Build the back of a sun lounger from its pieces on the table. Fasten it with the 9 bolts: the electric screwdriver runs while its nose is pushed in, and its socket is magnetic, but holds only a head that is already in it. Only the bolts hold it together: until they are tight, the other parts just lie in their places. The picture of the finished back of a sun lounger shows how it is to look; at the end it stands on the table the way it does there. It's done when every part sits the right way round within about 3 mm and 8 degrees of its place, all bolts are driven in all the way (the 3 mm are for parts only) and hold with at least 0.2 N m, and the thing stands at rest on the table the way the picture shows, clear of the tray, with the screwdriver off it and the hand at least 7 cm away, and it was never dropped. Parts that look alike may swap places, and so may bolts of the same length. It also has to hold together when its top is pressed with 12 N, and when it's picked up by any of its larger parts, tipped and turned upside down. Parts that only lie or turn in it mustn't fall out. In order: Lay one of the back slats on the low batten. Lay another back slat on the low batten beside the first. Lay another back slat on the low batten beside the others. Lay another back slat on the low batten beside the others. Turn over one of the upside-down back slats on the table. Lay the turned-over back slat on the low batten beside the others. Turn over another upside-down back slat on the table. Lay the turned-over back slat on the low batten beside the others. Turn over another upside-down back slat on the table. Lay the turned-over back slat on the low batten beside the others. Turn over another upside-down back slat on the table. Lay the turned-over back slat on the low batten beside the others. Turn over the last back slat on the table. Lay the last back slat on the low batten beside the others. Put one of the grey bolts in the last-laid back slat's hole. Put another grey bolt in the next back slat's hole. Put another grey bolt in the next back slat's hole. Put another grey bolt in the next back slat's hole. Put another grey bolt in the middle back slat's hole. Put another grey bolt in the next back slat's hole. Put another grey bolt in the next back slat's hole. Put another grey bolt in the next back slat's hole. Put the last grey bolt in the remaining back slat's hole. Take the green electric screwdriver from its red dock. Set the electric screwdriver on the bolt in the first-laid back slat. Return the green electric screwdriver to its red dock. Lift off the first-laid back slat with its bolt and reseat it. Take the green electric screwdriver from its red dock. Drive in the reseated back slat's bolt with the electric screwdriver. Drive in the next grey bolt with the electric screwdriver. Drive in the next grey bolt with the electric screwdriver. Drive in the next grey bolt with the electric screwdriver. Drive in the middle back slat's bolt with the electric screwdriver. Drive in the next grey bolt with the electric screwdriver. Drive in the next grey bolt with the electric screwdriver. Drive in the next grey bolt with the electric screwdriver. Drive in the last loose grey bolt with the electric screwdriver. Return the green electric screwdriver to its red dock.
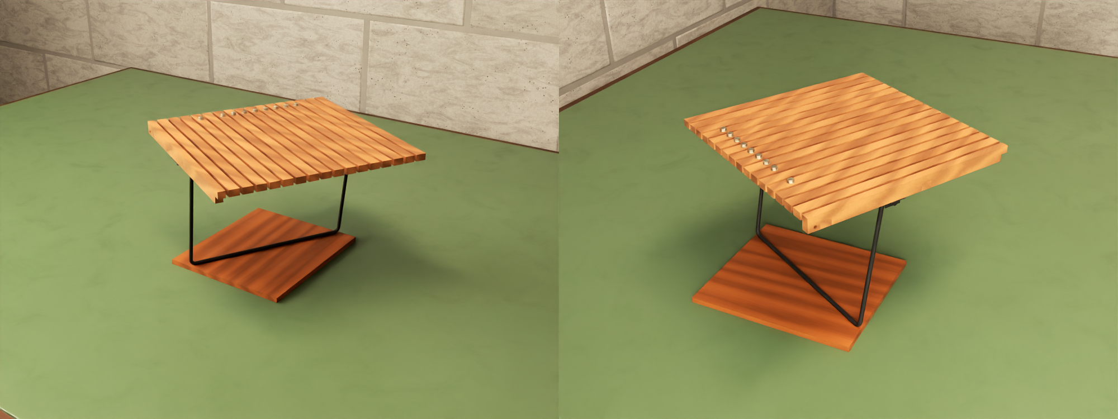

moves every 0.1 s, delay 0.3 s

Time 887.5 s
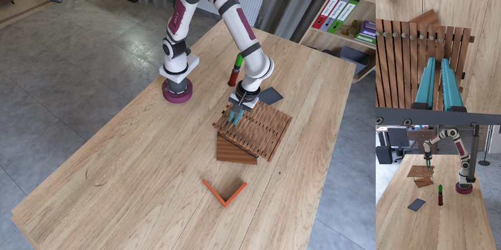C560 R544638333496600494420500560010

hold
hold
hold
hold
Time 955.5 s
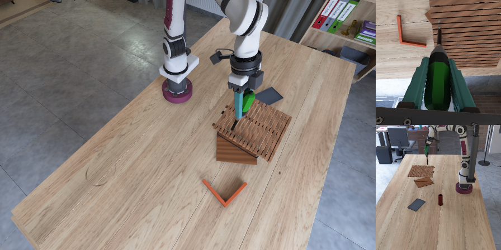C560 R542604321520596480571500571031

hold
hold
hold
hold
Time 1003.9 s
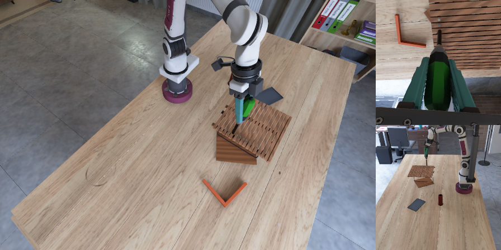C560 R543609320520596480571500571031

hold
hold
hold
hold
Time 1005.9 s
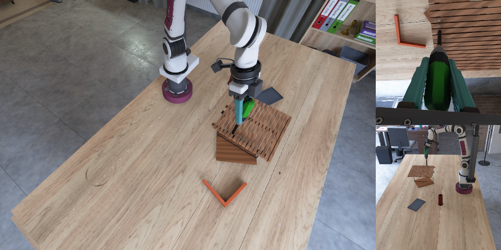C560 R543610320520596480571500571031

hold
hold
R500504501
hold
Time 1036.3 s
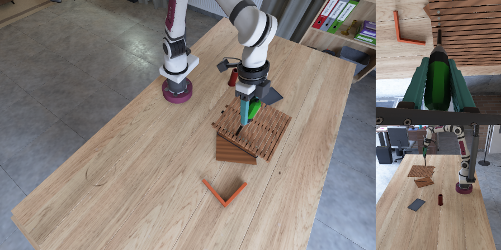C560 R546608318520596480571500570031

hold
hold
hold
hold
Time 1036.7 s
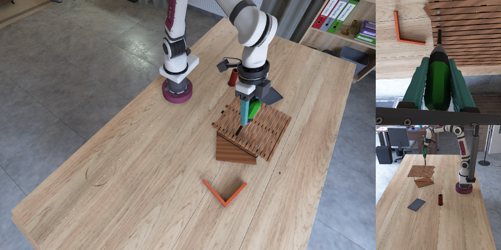C560 R546608318520596480571500570031

hold
hold
hold
hold
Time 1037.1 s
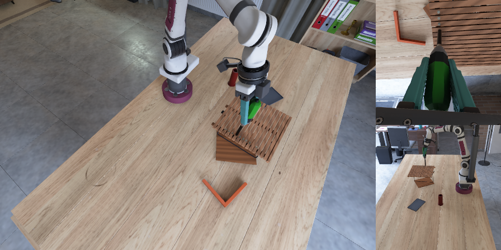C560 R546608318520596480571500570031

hold
hold
hold
hold
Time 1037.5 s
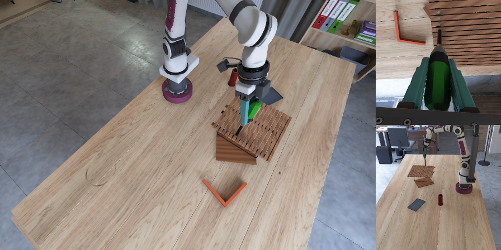C560 R546608318520596480571500570031

hold
hold
hold
hold
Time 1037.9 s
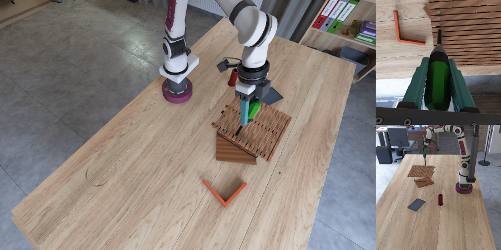C560 R546608318520596480571500570031

hold
hold
hold
hold
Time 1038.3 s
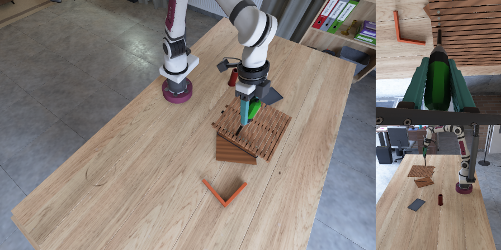C560 R546608318520596480571500570031

hold
hold
hold
hold
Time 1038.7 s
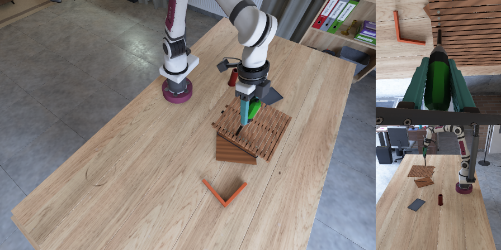C560 R546608318520596480571500570031

hold
hold
hold
hold
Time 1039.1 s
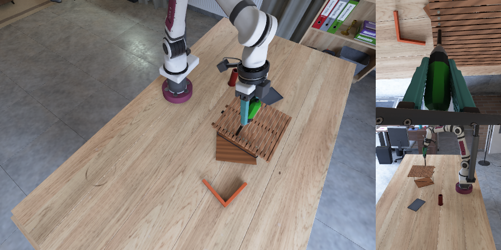C560 R546608318520596480571500570031

hold
hold
hold
hold
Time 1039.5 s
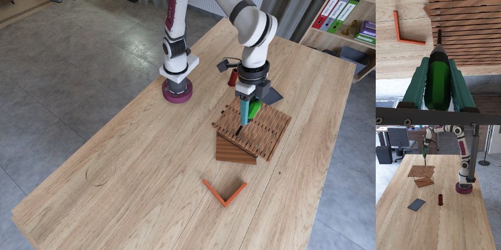C560 R546608318520596480571500570031

hold
hold
hold
hold
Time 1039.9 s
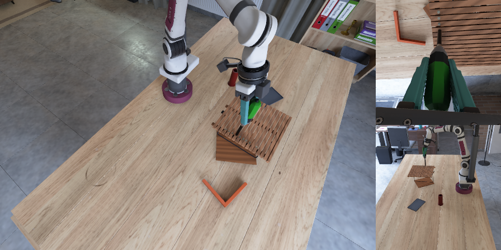C560 R546608318520596480571500570031

hold
hold
hold
hold
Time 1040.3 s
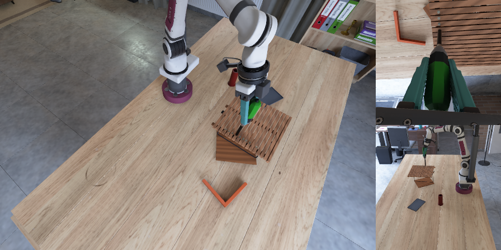C560 R546608318520596480571500570031

hold
hold
hold
hold
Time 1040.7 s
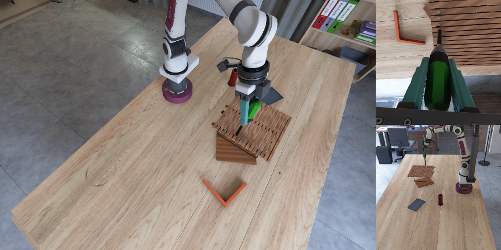C560 R546608318520596480571500570031

hold
hold
hold
hold
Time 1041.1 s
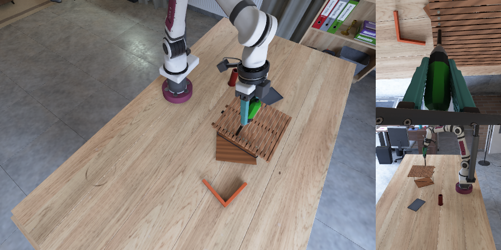C560 R546608318520596480571500570031

hold
hold
hold
hold
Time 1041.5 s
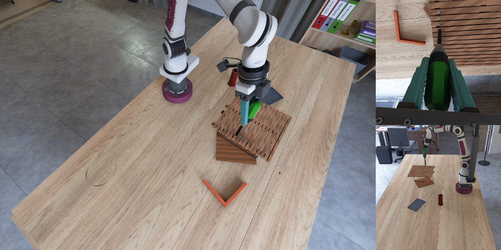C560 R546608318520596480571500570031

hold
hold
hold
hold
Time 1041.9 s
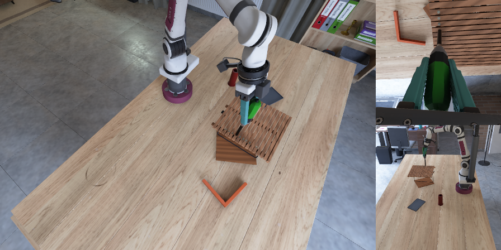C560 R546608318520596480571500570031

hold
hold
hold
hold
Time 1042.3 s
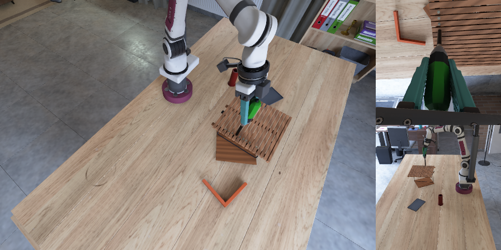C560 R546608318520596480571500570031

hold
hold
hold
hold
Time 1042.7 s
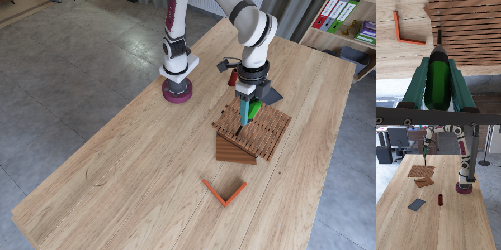C560 R546608318520596480571500570031

hold
hold
hold
hold
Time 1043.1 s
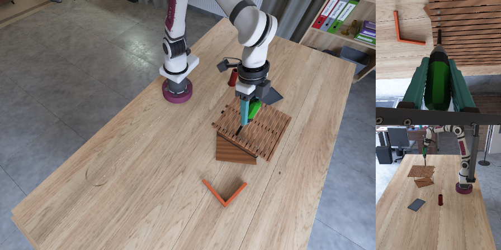C560 R546608318520596480571500570031

hold
hold
hold
hold
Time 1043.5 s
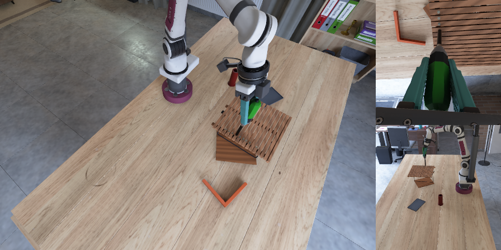C560 R546608318520596480571500570031

hold
hold
hold
hold
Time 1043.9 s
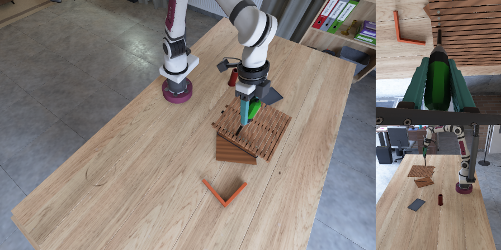C560 R546608318520596480571500570031

hold
hold
hold
hold
